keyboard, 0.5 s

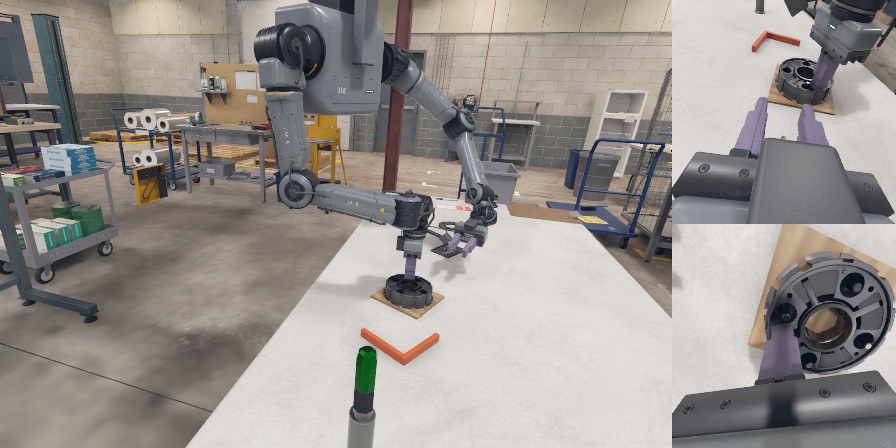R 234 498 961, 0 100 0, -20 0 -98, 0. L 389 443 1028, -61 28 -74, -77 0 64, 37. Base. Camera 549, 1 34 94, 100 -4 0

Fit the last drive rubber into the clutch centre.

R> r21 w1 z40
